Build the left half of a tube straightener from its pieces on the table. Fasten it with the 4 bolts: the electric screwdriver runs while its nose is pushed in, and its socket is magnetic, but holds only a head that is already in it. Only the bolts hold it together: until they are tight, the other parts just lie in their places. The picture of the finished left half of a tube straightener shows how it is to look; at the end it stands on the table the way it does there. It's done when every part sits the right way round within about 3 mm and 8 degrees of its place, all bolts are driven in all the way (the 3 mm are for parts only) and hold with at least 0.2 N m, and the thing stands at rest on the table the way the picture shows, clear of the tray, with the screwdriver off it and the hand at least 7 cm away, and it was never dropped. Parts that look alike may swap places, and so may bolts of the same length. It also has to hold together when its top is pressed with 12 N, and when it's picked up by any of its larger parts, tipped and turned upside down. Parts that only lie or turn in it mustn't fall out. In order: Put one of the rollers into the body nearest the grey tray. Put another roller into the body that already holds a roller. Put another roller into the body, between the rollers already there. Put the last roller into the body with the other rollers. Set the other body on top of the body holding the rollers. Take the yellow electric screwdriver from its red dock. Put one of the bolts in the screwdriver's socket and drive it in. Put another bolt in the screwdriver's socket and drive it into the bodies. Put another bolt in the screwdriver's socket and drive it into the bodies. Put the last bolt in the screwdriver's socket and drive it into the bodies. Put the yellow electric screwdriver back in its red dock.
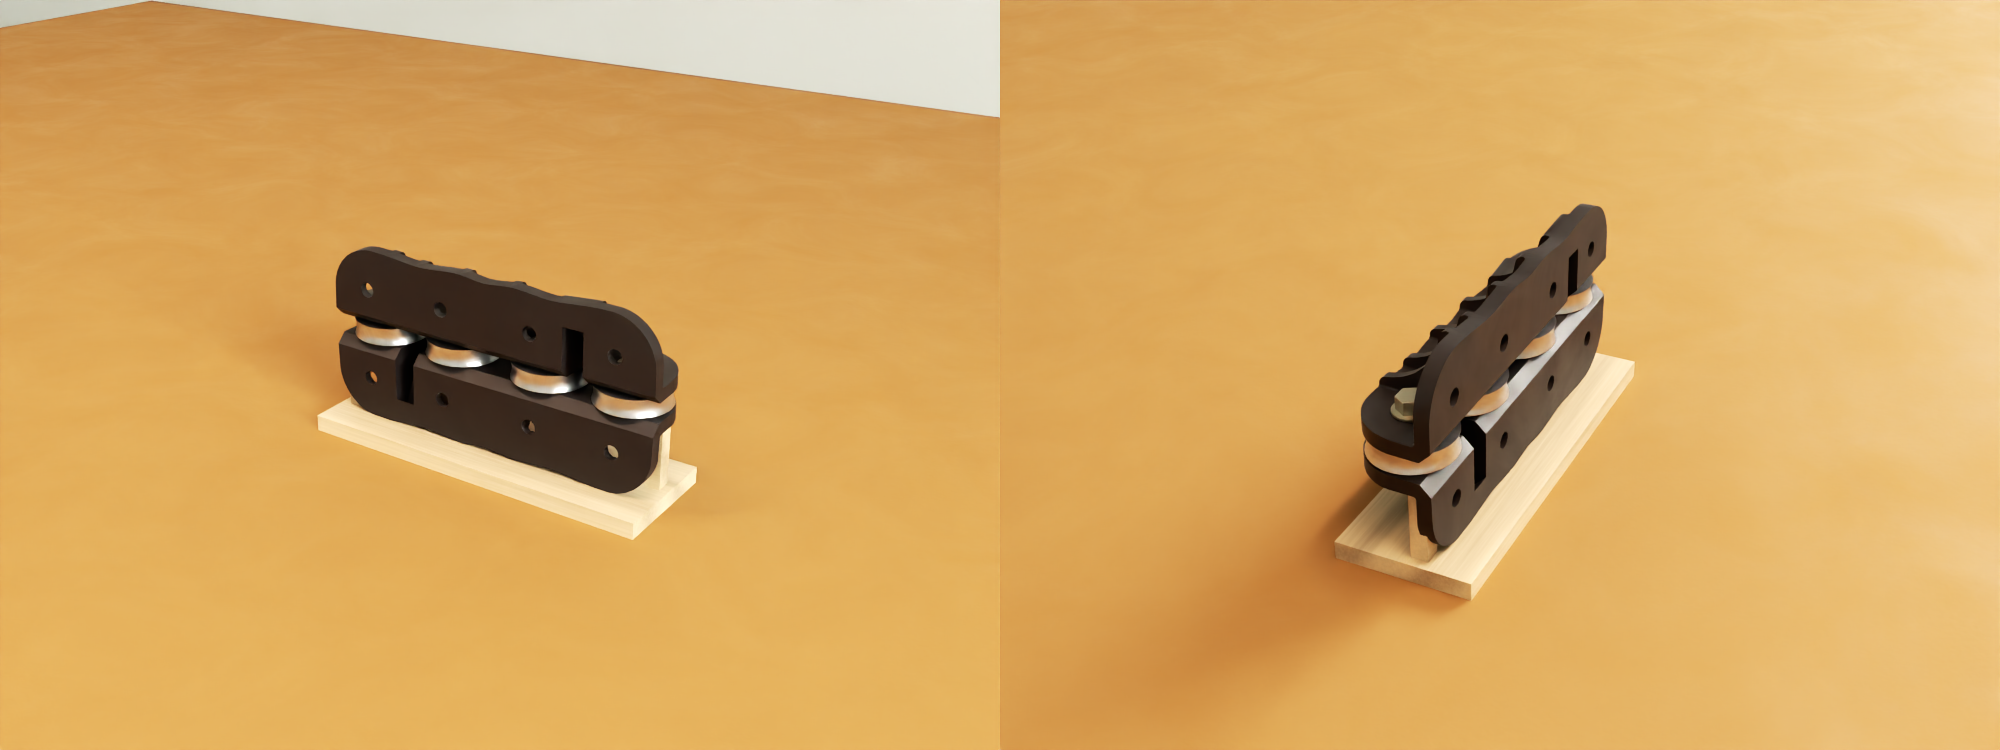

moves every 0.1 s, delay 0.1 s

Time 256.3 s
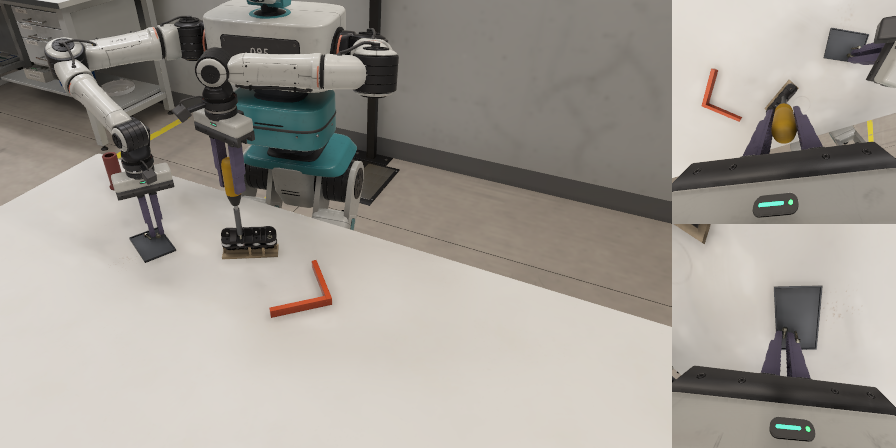C536 R384698516500600500411500455009e336604567 L442652496499600501421499561036e518588496

hold
R500501500500500500491
hold
hold
hold
hold
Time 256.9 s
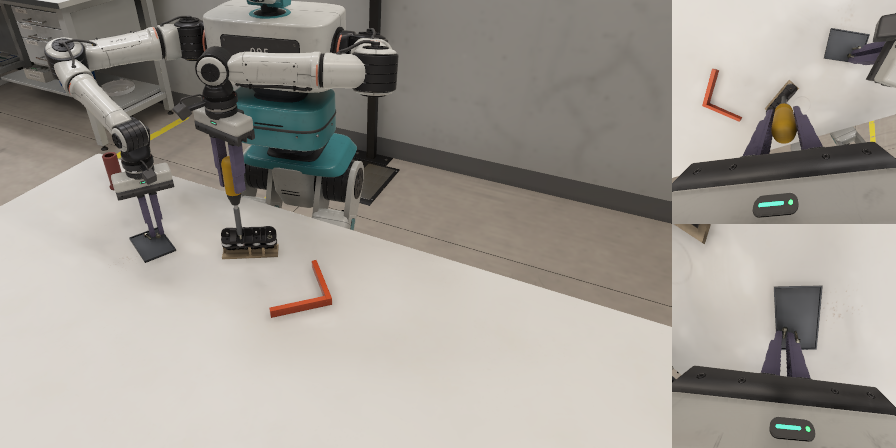C536 R384698516500600500411500455009e336604567 L442652496499600501421499561036e517588496

hold
hold
hold
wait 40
R499500500 L500500501
R499491500
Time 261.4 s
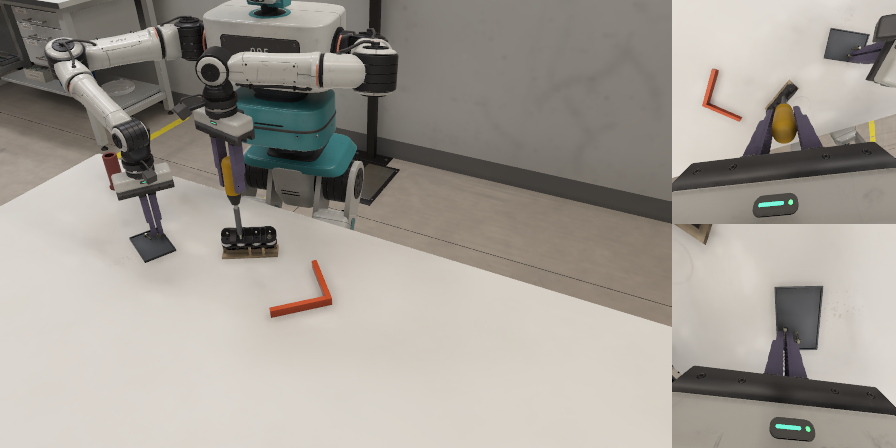C536 R385698516500600500411500455004e336604567 L442652496499600501421499561036e517588496

R500480499499499500500 L500501500
R506467496496496498500 L500502500
R513460494492493495500e494483513 L500503501
R523468491487488491500 L500503501
R530480488482483488500 L500503501
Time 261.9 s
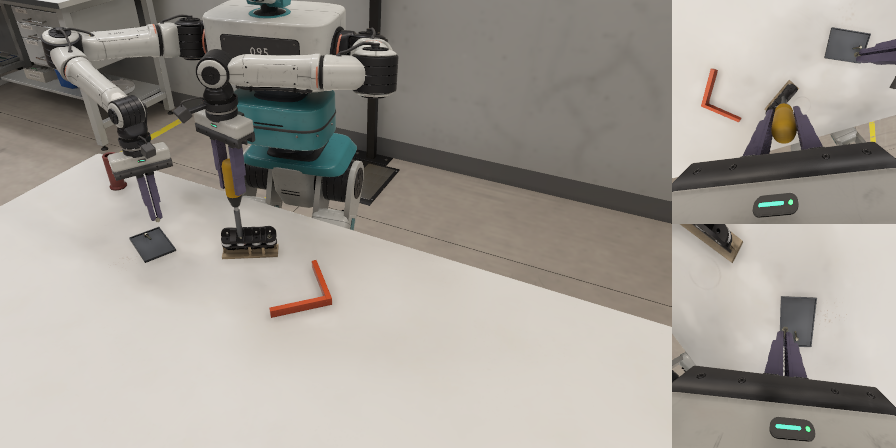C536 R388683514505599491415499448004e334599571 L442653496499600501421499561036e518588496

R533490487481482485500 L499506500
R534494488482482483500 L499508500
R534496488483481482500 L500507500
R533496488484481480500
R533494489485482479500 L500506500
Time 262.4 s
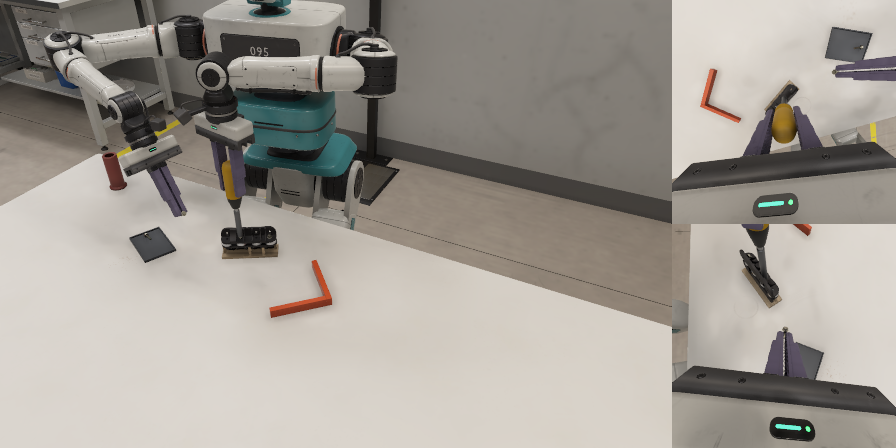C536 R407678507541585467438500421004e329604582 L442655496499600500421499561036e517589496

R533493490487482479500
R532492491488482478500 L500507500
R531493492490483478500
R529497493492486482500 L500507500
R528501494494489485500
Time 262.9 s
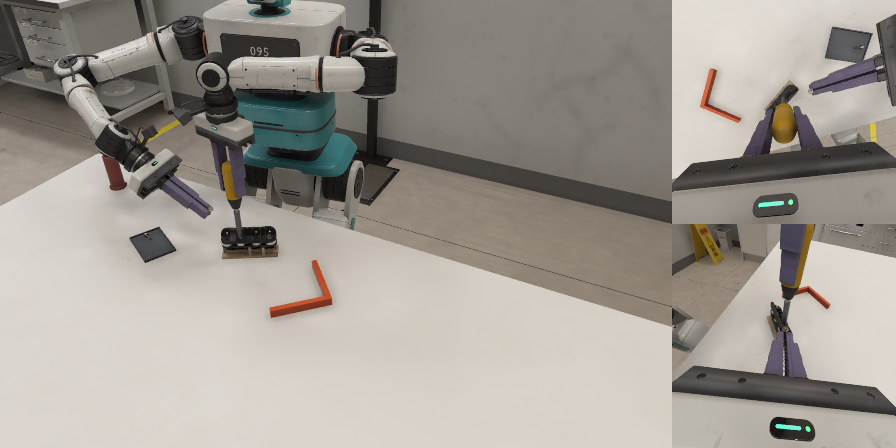C536 R426675502580553473468500405004e331619583 L442655496499600501421499561036e517589495

R523506495497493491500 L500507500
R517510496 L501507500
R512511497
R509511498500500500500 L500507500
R504508498 L500508500
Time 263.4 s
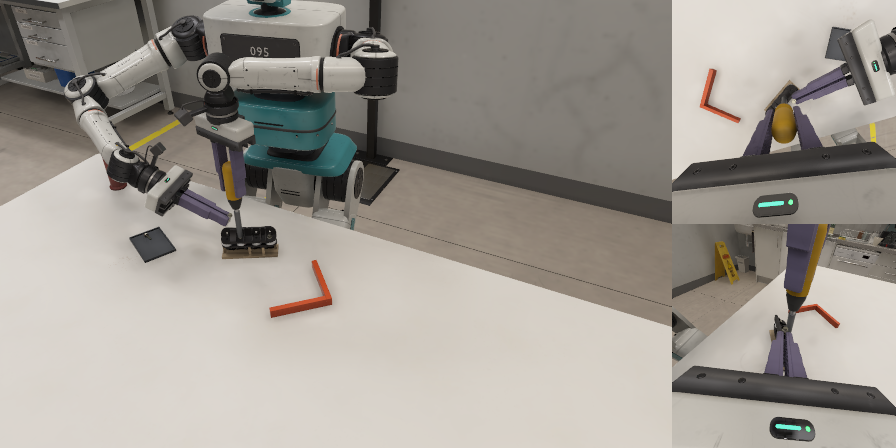C536 R437679500588543478476500403004e337632576 L442655496499600501421499561036e517589495

R501505499
R500503500
L500508500
L500508500
hold
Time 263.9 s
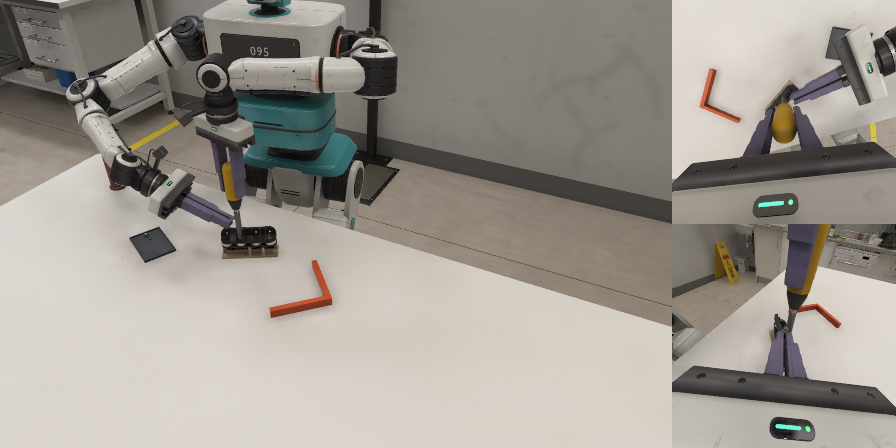C536 R437680500588542478476499403004e338632576 L442655496499600500421499561036e517589495

L500509500
L501509500
hold
L500509500
L500509500
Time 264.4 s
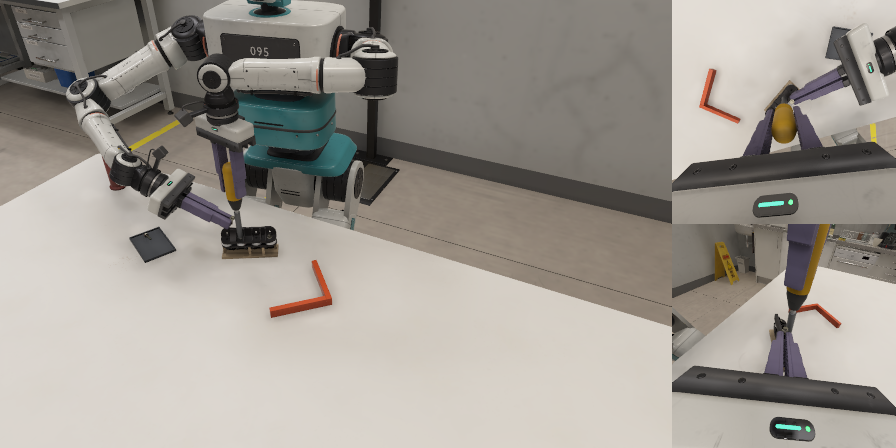C536 R437680500588542478476499403004e338632576 L442656496499600500421499561036e518589495

L500509500
hold
L500509500
hold
L500509500
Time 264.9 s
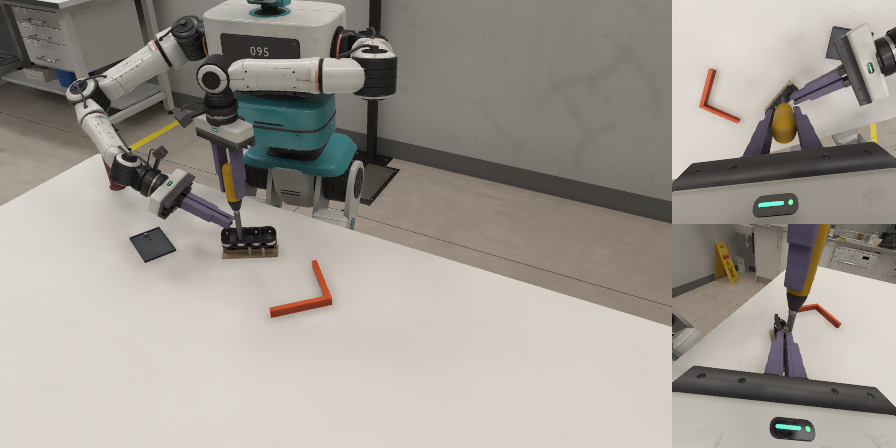C536 R437680500588542478476499403004e337632576 L442656496499600500421499561036e517589495

L501509500
hold
hold
hold
hold
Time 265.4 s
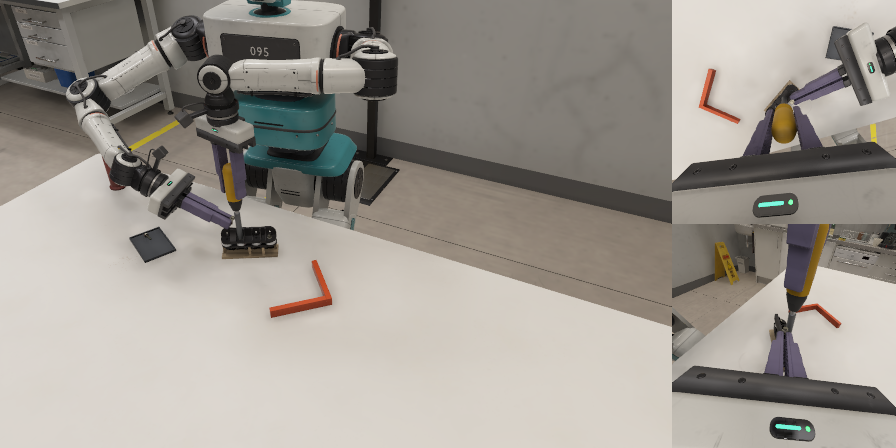C536 R437680500588542478476499403004e337632576 L442656496499600500421499561036e518590495

hold
hold
hold
hold
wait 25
L500507500
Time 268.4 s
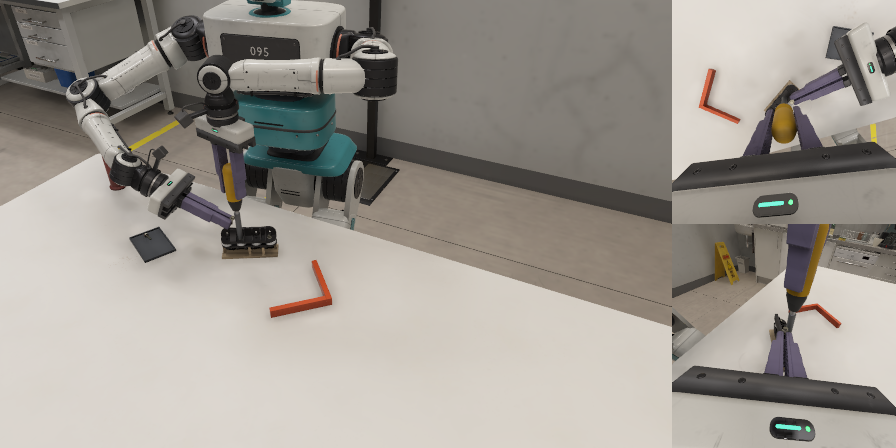C536 R437680500588542478476499403004e337632576 L442656496499600500421499561036e517590495

L500502501
L500494501
L500485500
L499474499501500500500
L498462498
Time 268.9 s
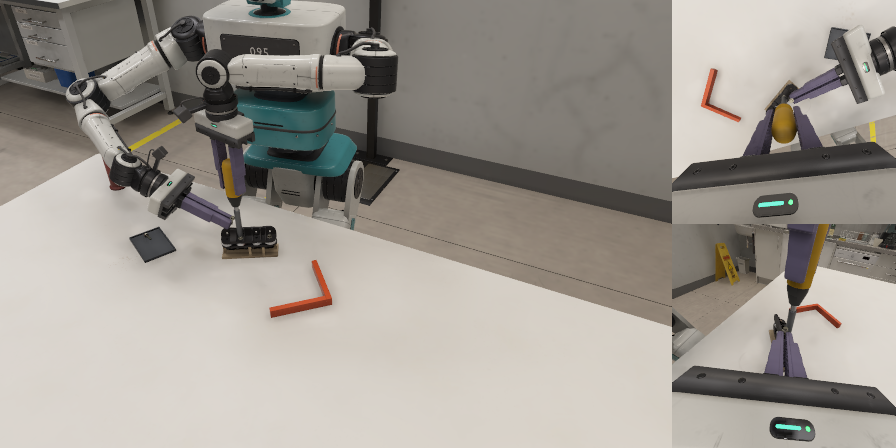C536 R437680500588542478476500403004e337633576 L442652496499600501421499561036e517588496

R497501500 L498459499500500502500
R491494502500501502500 L500463501502500509500
R485490504502500507500 L503472503504501516500
R481491505504499516500e490462495 L504486504505501520500
R480495506506500521500 L503496504505500520500
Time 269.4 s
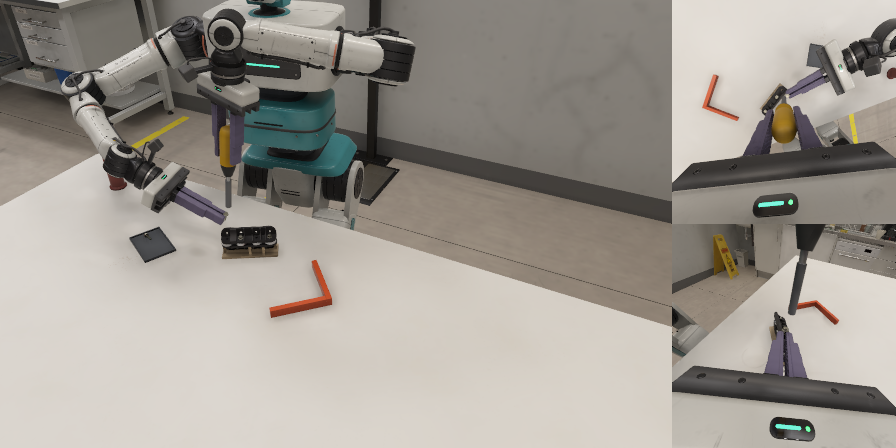C536 R432677501584549479476500403004e335628577 L442633497482598505423483562036e525583497

R480498505505500520500 L502501503505499517500
R484499504504500516500 L500503503504499513500
R491497503503500511500 L497506503502500507500
R496497502502500506500 L496507502501500502500
hold
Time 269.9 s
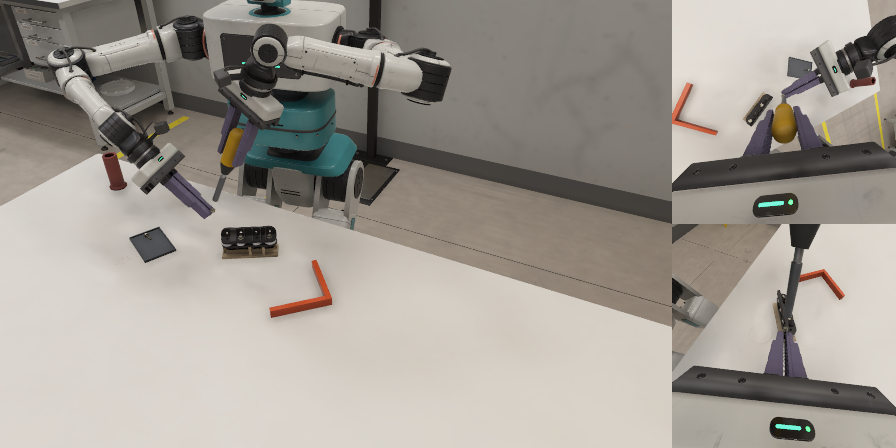C536 R424675503566573483475499403004e333611573 L442635499459590511429461559036e542593499

hold
R500500500
hold
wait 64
R501498500
R503493501499501499500
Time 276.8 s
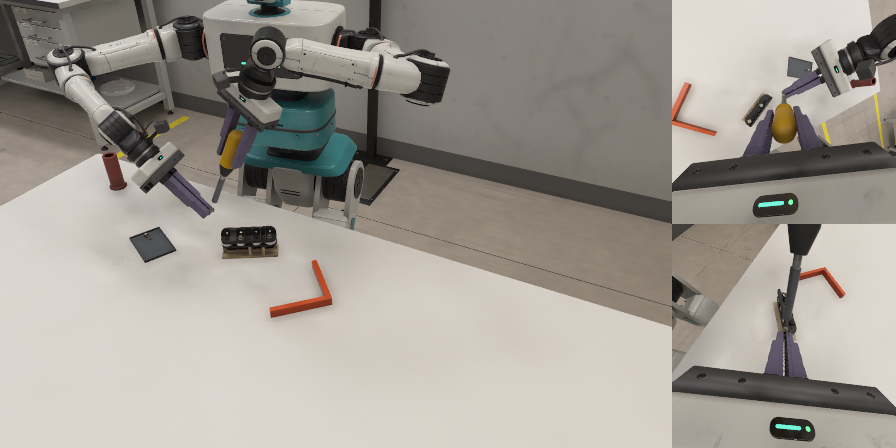C536 R423675503565574483475500403004e334610572 L442636499459590511429461559036e542593498

R504489501499501498500
R504490500
R504493499
R502494499
R501495500
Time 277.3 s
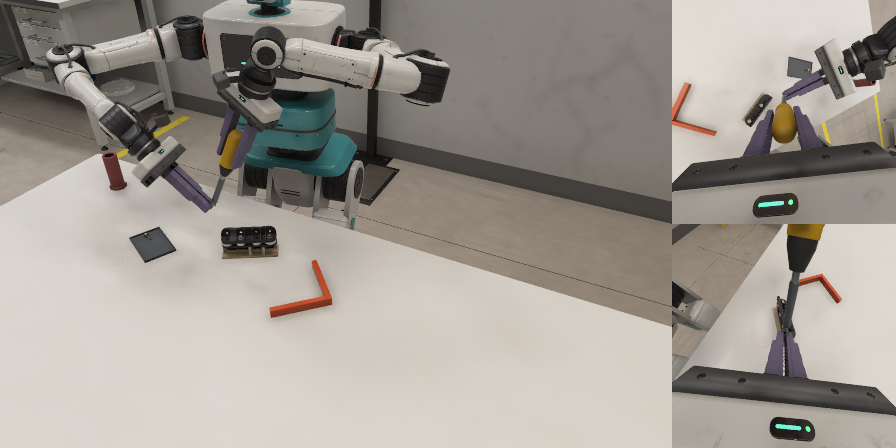C536 R425671503566573482475499403004e333609573 L442636499459590511429461559036e542593498

R499497500
R499498500500500499500
R499498500499500497500
R500499500498500493500
R502499500497500488500
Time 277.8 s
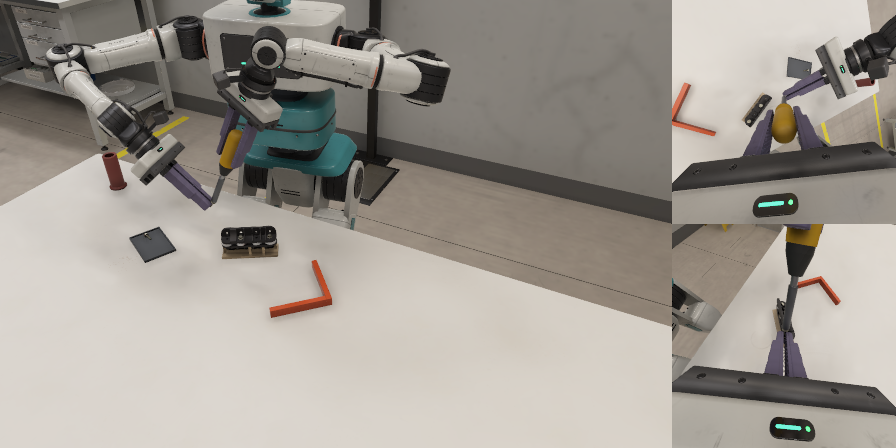C536 R425669503569570482475499403004e332611575 L441636499458590511430460559036e542593498

R503499499497501487500 L500501500498502500500
R504498499497501490500 L500501500495509501500
R504497499498500494500 L500500501493514501500
L500501501492516502500
L500501501492517502500
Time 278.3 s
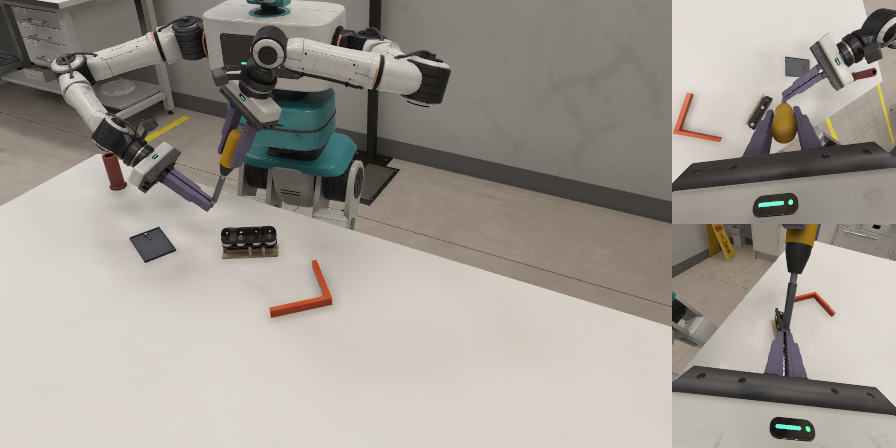C536 R427670503579557479474500403004e332617579 L442635499459590511440464571036e542594498

L500501500493518502500
R501497500 L499502500492518502500
L499502501492517502500
L500502501492517502500
R501498500 L500502501492517502500e499500500
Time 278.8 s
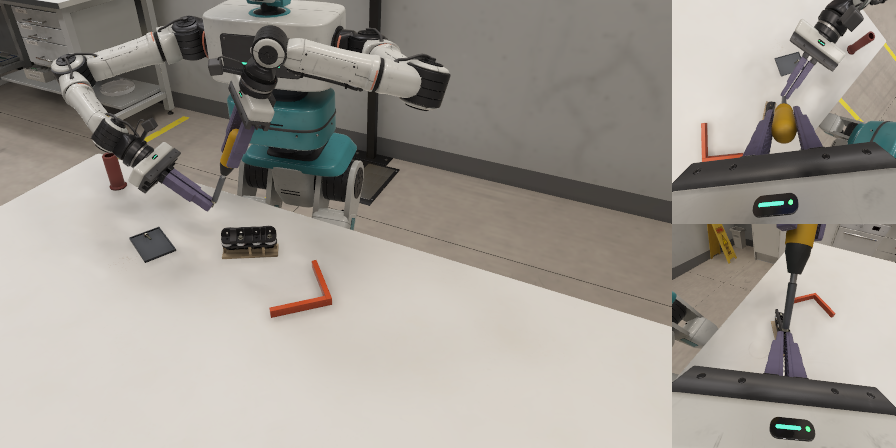C536 R427669503579557479474500403004e332617579 L442635499458590511465473590036e542596498

L499502500492517502500
L499502500492517502500
L499502500492517502500
L499502500492517502500
L499502501492517502500
